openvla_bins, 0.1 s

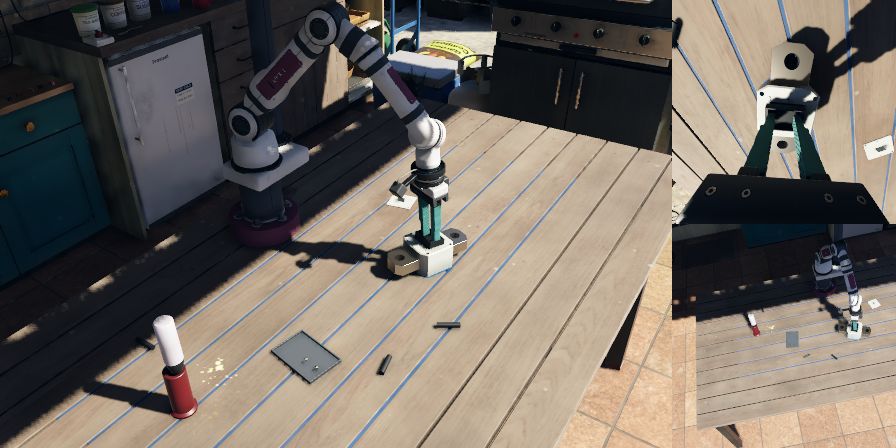R 204 20 1360, 11 80 59, -50 -46 73, 26. Camera 860, -4 -83 -56

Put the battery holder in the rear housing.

128 129 128 131 130 124 109
